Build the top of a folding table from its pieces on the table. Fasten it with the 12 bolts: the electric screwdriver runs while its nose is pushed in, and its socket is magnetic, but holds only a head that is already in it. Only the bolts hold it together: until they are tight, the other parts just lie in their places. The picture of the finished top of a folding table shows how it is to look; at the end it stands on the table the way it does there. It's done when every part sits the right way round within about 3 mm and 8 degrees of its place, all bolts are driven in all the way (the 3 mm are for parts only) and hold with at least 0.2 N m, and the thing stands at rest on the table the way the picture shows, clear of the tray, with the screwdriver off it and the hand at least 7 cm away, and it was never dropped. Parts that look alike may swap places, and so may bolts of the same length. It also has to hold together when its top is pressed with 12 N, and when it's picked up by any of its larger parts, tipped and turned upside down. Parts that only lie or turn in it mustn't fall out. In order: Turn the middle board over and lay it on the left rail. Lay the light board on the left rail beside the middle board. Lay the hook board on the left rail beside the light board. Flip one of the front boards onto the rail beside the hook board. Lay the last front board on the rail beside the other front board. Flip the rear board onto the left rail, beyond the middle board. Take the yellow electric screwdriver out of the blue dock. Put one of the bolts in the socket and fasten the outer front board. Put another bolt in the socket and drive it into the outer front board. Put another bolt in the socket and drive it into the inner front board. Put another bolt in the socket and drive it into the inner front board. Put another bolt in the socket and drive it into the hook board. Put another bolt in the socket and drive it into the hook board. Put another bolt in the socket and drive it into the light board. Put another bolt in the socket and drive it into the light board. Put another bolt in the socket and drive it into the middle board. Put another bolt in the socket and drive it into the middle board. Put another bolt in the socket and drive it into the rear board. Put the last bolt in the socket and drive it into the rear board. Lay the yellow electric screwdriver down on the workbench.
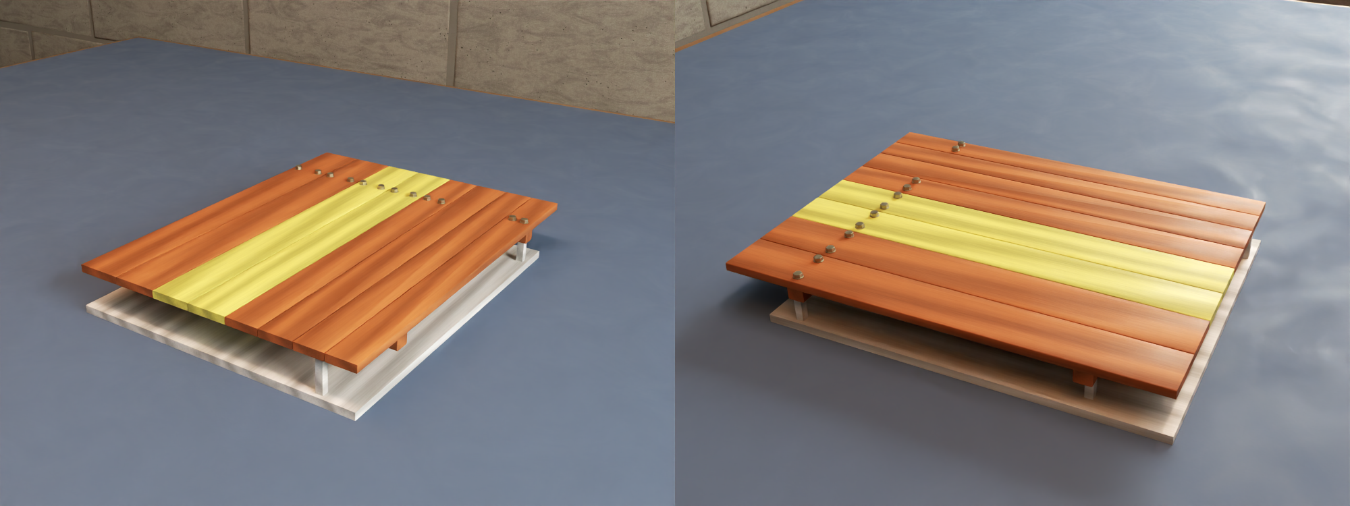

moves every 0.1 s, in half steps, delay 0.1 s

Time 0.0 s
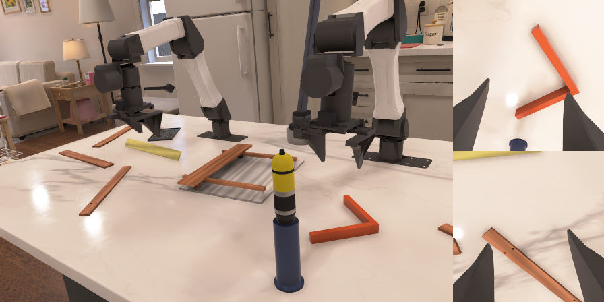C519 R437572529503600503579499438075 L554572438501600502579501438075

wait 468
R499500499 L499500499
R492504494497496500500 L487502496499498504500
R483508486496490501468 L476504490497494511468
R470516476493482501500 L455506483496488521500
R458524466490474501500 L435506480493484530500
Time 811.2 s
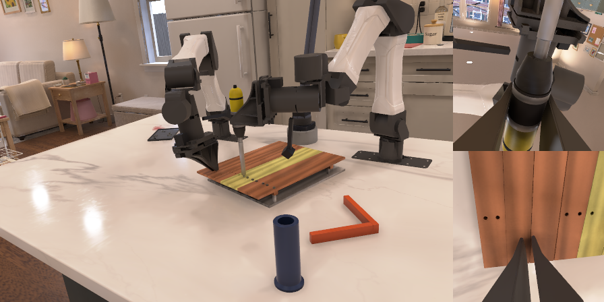C519 R485588486521597491576478438008 L496558470406508533468510406031

L514554506513500482500
L516566510516500479500
L518578510517498475500
L523586511520498472500
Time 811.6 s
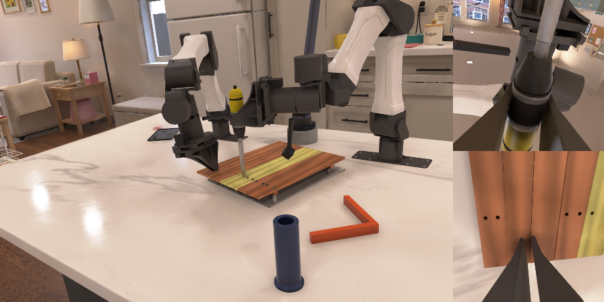C519 R485588486521597491576478438008 L496559470406508533468510406031

L525592511523498469500
L525594514
L525594514
L525594514521498467500
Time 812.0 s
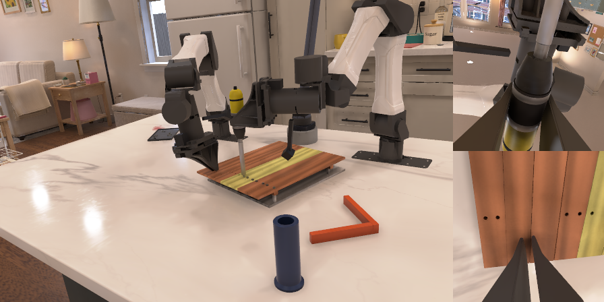C519 R485588486521597491576478438008 L496559470406508533468510406031

L524594513
L525596511
hold
hold
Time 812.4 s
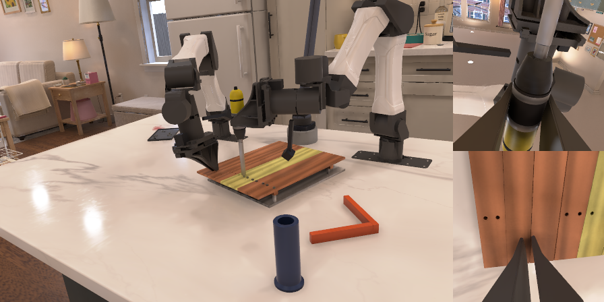C519 R485588486521597491576478438008 L496559470406508533468509406031

hold
hold
hold
hold
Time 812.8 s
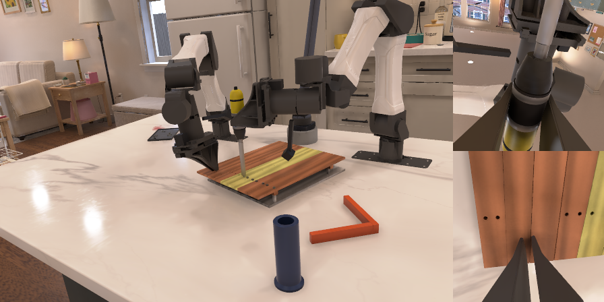C519 R485588486521597491576478438008 L496559470406508533468509406031

L525596514
hold
L524598513
hold
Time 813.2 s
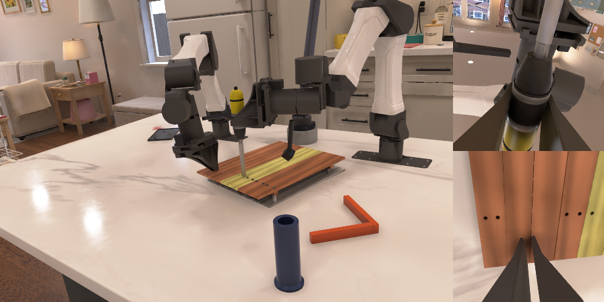C519 R485588486521597491576478438008 L496559470406508533468509406031

hold
L525596514523498466500
hold
hold
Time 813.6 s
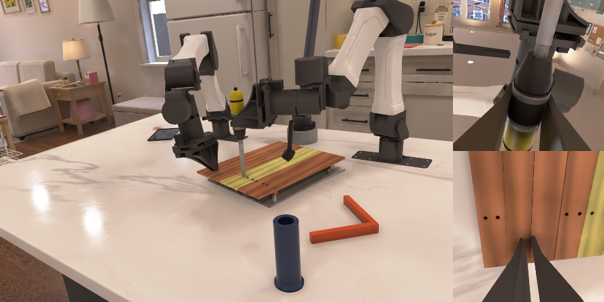C519 R485588486521597491576478438008 L496560470406508533468510406031

hold
hold
hold
hold
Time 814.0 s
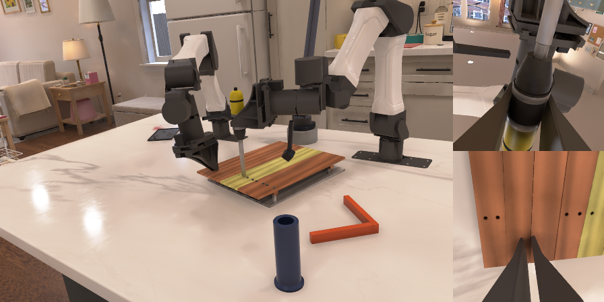C519 R485588486521597491576478438008 L496560470406508533468510406031

L525598514
hold
hold
hold
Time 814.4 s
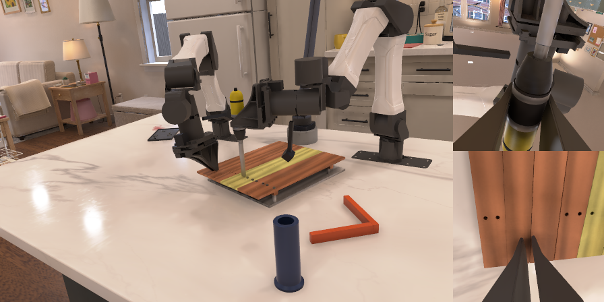C519 R485588486521597491576478438008 L496560470406508533468510406031

L527598516
hold
hold
L527598513524498465500
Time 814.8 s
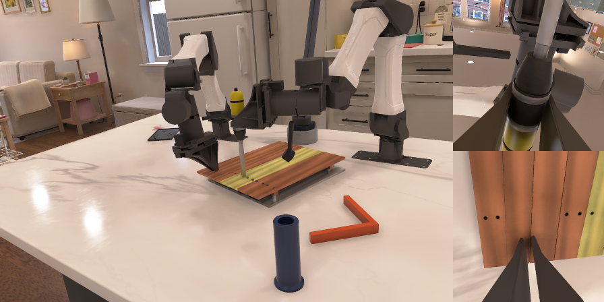C519 R485588486521597491576478438008 L496560470406508533468509406031

hold
hold
hold
hold
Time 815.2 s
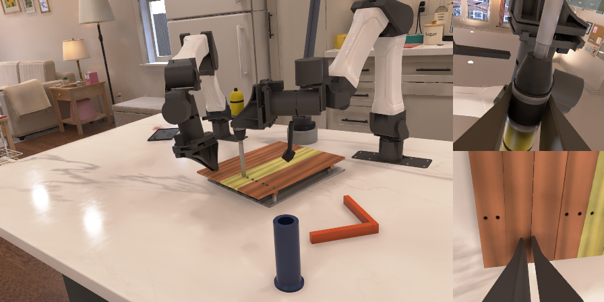C519 R485588486521597491576478438008 L496560470406508533468510406031

L525598514
hold
hold
L527598516
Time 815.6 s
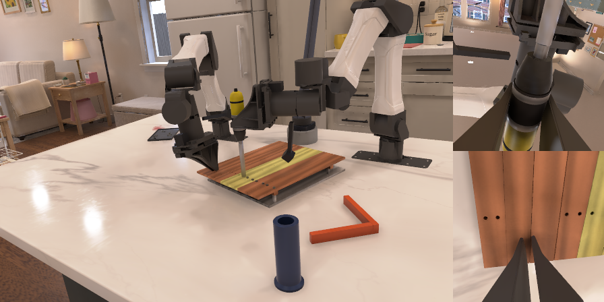C519 R485588486521597491576478438008 L496560470406508533468510406031

hold
L527598513
hold
hold
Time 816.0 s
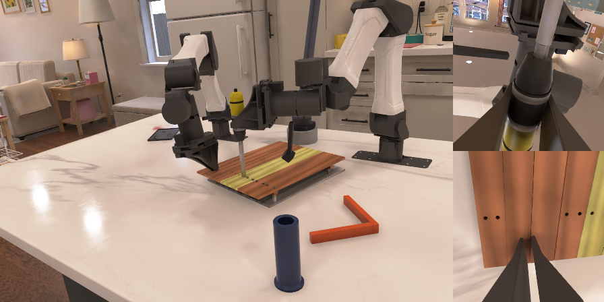C519 R485588486521597491576478438008 L496560469406508532469510406031

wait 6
L521578513520500472500
L516548507514502480500
L507526504508502489500
L501508501503500494500
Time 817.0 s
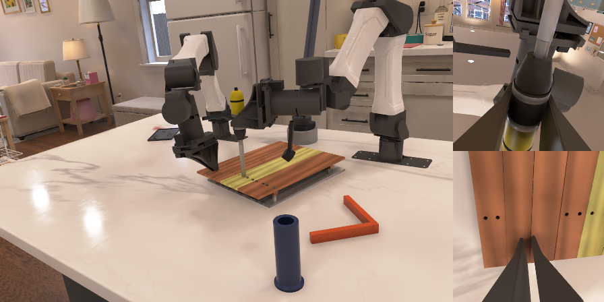C519 R485588486521597491576478438008 L496559469406507533467510406031

L497486497499500501500
L494462492493500510500
L492446494490502516500
L489434494487502518500
L489420494483502523500
L487408493482502527500
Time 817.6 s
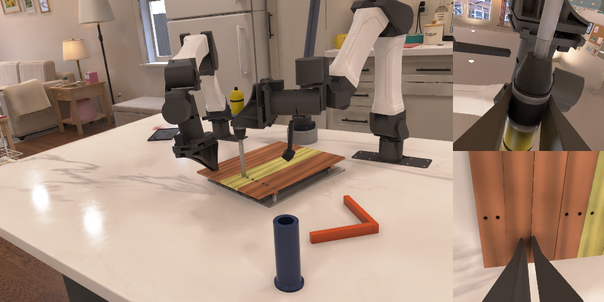C519 R485588486521597491576478438008 L496559470406506534467510406031

L487396493479502533500
L487384493476502535500
L487372493473502538500
L487364493472502542500
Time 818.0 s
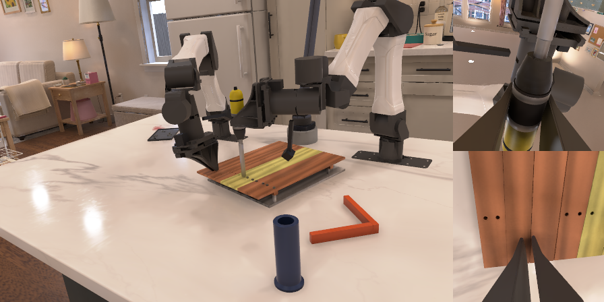C519 R485588486521597491576478438008 L496558470406506534466509406031

L493400496480502531500
L496454501492502511500
L499484504499500499500
L503490500503498494500
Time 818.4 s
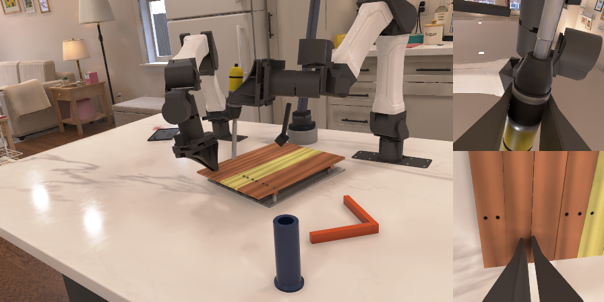C519 R485588486521597491576478438008 L495546469406498534466499406031

L500478500500500500500
hold
L493452499489500514500
L493454496
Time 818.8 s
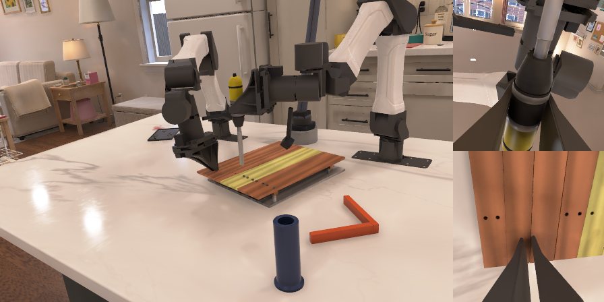C519 R485588486521597491576478438008 L496551470406505535466509406031

hold
hold
L493454496
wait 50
R494546503 L494452497
R494542503 L494450500492498514500
R494536500506500503500 L497444508496494510500
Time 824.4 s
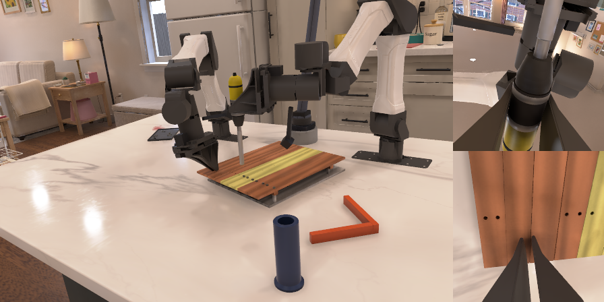C519 R485588486521597491576478438008 L496551470406505534466509406031

R497526500 L501440521501490507500
R497512500503500503500 L506438534508484506500
R492496500501502501500 L507440541516478501500
R484482504501506501500 L507446547524470496500
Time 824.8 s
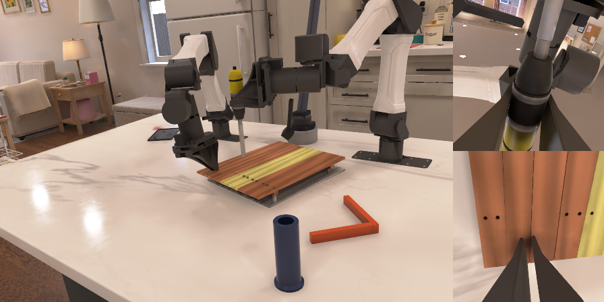C519 R485587486521597491575478438008 L497547474404507528473516405031

R470472510501514501500 L503452548530462493500
R449468523501524501500 L493460544531458494500
R431466533501530501514 L479464535533456496500
R417470544503538503500 L465470527533452499500
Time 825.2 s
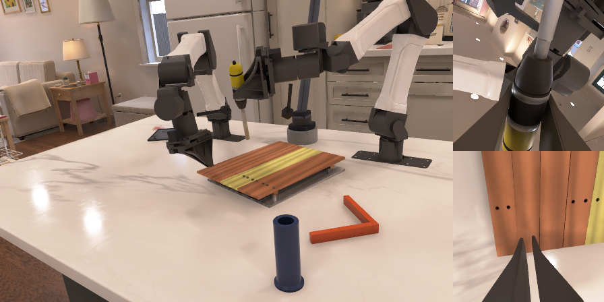C519 R480584488521597490570479431008 L498546484402516507499538408031

R410480551504542501500 L453468524530448504500
R407490562506546500500 L439466524527446510500
R408494569506548500500 L429468528525444514500
R411496575506550500500 L425470535523442520500
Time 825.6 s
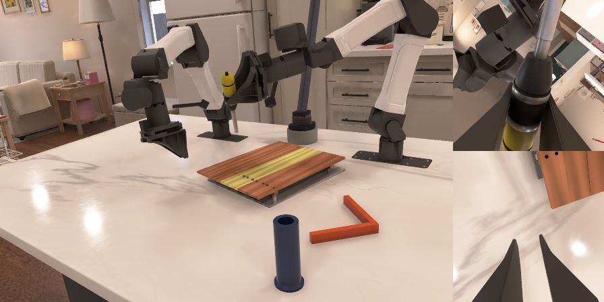C519 R462580498517598488548481414022 L493551489407529478535555424031

R414494578506550500500 L428472544518442524500
R418496582506550500500 L438470551516444530500
R425498586506552500500 L452466554513446533500
R431502592506554500500 L466460551509452534500
